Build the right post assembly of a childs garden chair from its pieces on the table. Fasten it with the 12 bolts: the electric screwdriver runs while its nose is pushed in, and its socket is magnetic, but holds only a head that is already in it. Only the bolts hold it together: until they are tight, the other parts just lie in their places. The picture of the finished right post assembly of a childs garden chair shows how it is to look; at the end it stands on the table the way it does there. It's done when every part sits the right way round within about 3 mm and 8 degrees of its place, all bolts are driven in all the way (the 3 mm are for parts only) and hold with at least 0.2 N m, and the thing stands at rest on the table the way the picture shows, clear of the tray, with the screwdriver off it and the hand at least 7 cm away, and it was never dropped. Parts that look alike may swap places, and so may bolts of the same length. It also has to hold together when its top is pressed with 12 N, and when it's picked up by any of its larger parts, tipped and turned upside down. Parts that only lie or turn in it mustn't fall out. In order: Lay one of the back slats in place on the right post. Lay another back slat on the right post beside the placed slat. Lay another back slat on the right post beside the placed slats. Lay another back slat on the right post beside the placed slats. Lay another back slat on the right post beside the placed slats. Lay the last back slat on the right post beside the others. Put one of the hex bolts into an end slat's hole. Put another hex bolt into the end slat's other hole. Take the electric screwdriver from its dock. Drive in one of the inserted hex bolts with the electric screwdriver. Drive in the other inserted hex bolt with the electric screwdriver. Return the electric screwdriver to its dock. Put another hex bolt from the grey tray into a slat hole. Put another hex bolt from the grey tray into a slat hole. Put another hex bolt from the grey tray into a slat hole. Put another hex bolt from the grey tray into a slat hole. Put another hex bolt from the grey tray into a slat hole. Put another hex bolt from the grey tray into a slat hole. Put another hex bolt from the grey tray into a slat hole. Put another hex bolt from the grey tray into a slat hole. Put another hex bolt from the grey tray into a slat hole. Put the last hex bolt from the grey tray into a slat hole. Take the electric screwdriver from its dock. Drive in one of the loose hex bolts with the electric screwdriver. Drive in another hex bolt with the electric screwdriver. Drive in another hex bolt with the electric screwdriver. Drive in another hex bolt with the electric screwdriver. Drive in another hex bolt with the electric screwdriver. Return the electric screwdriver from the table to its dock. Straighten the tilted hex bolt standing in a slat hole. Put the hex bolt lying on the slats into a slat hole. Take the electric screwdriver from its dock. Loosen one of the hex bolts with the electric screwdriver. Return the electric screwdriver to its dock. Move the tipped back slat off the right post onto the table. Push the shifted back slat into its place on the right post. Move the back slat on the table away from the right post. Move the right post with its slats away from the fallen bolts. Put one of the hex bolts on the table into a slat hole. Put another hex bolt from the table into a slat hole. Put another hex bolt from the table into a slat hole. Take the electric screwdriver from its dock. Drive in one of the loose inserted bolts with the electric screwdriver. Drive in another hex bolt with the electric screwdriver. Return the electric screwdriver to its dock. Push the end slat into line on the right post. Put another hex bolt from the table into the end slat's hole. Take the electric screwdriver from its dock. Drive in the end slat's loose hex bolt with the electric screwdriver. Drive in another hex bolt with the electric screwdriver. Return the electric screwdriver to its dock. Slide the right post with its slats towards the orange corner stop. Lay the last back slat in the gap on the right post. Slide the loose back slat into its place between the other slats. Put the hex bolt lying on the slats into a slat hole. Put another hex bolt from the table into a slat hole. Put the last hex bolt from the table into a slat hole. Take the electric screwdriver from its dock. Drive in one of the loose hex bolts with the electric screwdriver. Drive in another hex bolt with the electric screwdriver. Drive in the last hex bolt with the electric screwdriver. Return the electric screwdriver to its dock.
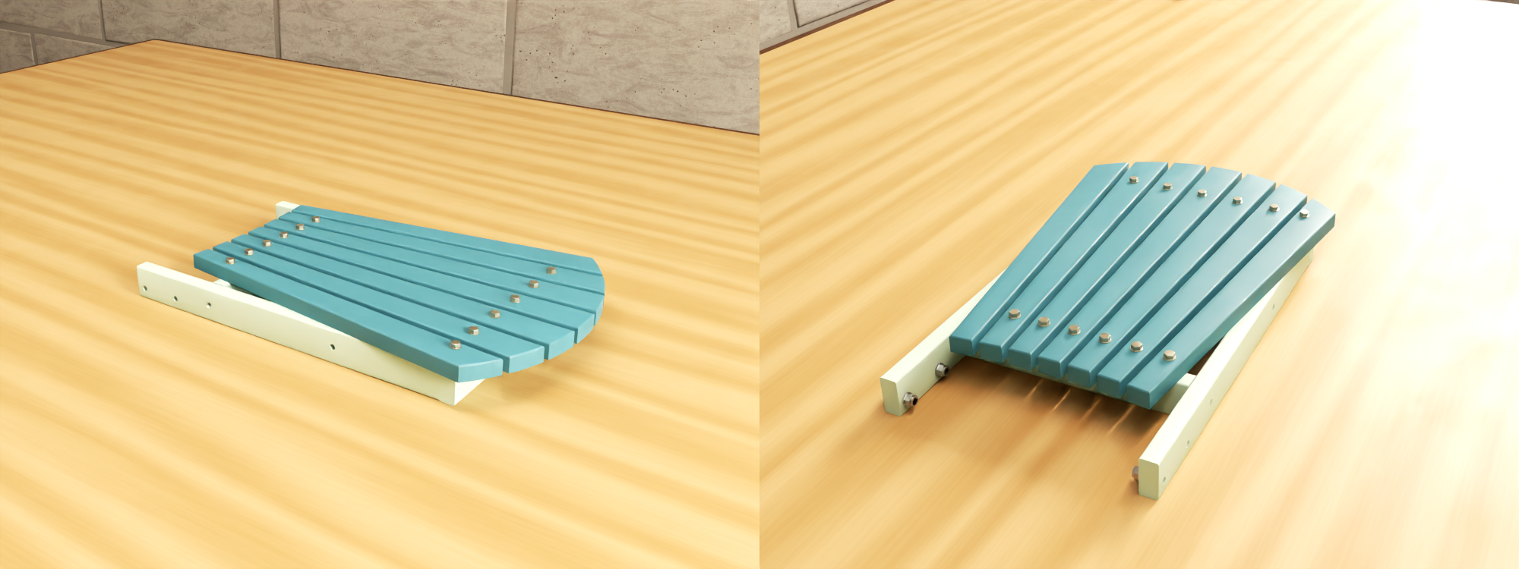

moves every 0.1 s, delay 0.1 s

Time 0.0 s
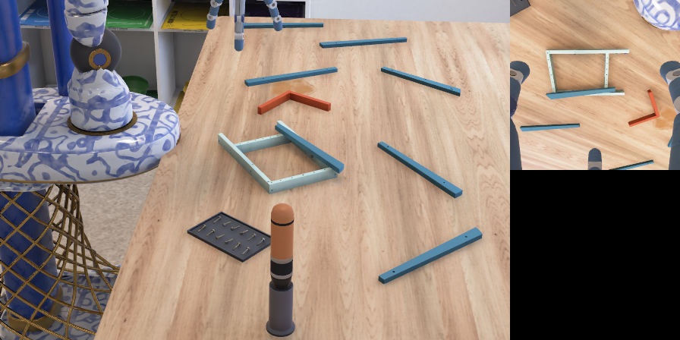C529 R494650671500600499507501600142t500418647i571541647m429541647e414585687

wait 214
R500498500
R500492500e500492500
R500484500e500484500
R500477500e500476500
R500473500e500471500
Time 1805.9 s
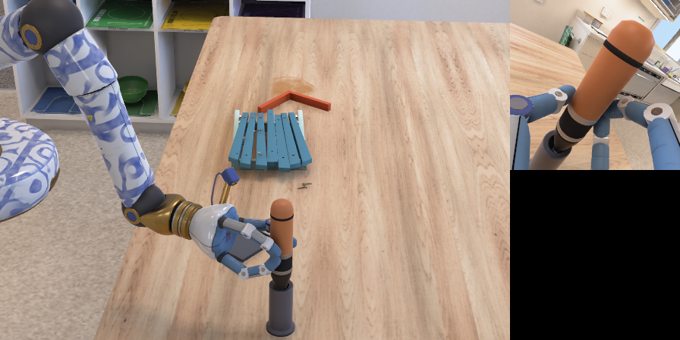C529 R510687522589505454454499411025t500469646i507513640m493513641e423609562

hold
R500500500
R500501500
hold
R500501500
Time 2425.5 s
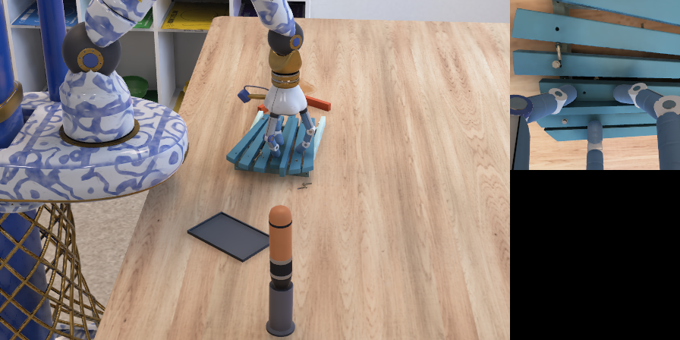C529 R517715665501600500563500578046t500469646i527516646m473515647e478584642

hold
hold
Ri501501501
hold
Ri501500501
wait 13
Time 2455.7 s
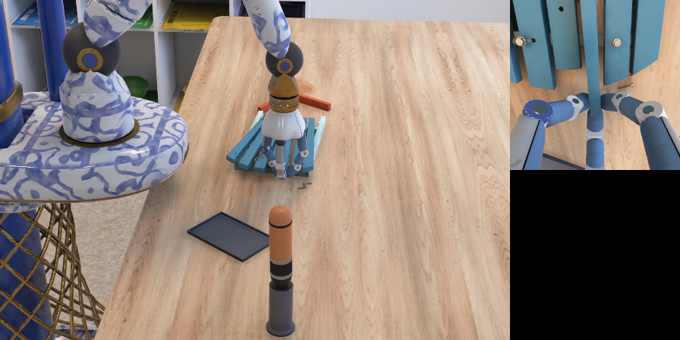C529 R515717639500600501577500436006t500487646i510507646m493504644e477582638

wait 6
Ri495493496
hold
hold
Ri495492496
hold
Rm502500499
hold
hold
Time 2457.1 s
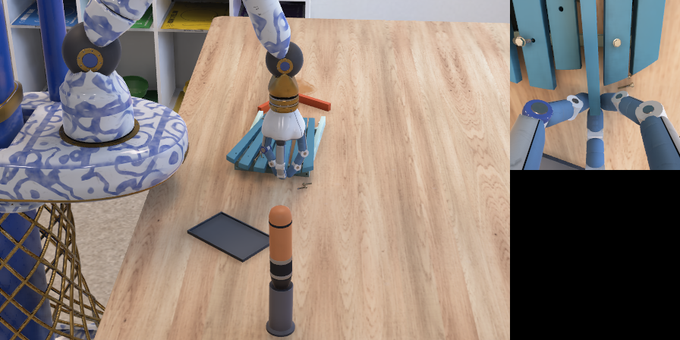C529 R515717639500600501577500436006t500487646i511507646m493504644e477582638

hold
hold
Rt500506497
hold
hold
hold
hold
Rm501499499
Rm501499500
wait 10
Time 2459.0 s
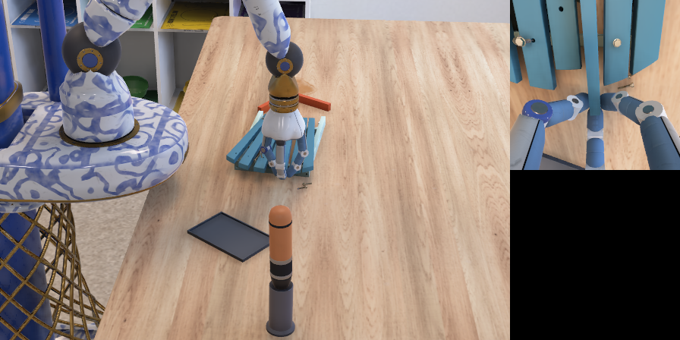C529 R515717639500600501577500436007t500487646i511507646m493504644e477582638

R499500496
R498500490
R496500484
R496500480
R496500478m501500499
R495500478
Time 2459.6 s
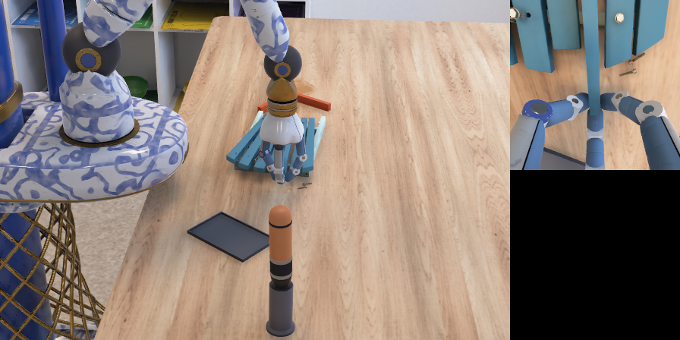C529 R514717633500600501577500436007t500487646i511507646m493504644e476582635

R495500479
R495500479
R495500478
R495500478m500499500
R495500478
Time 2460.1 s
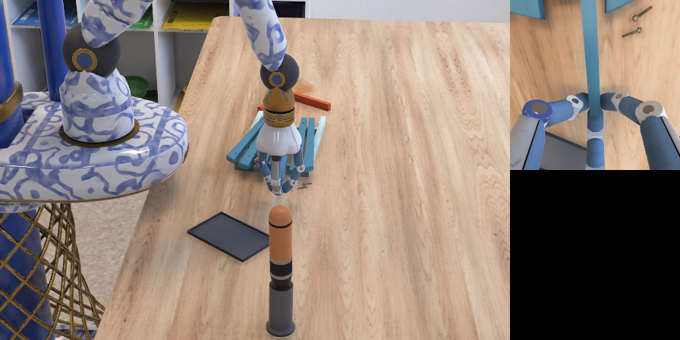C529 R512717621500600501577500436007t500487646i511507646m493505644e476582626

R495501479
R495503479501500500500
R495505479503500500500
R495506480504500499500
R496507483505500499500
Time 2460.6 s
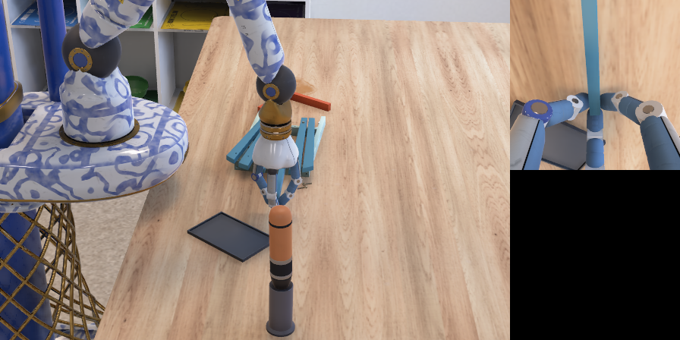C529 R510719610500600504577502436007t500487646i511507646m492504644e475583616

R497506487504500499500
R498505490503500499500
hold
R500501498
R500500500
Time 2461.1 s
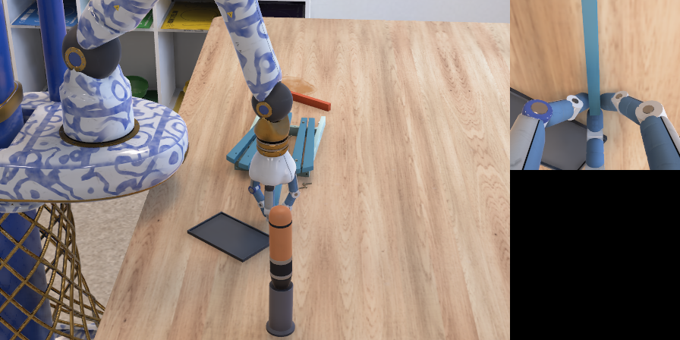C529 R510721604501600509577505436007t500487646i511507646m492504644e474585608

hold
hold
Rt501506498
Rt501506498
R500500500i494492496m501500500
R500501500t501506497
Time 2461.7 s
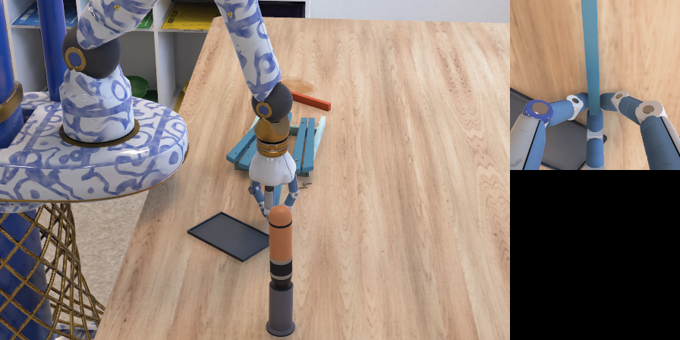C529 R509721604501600509577505436007t500487647i511507646m492504644e474585608

R500502500t501506497m501500499
R500503500t501506497i495492496
Rt501506497
R500502500t501506497
Rt501506497
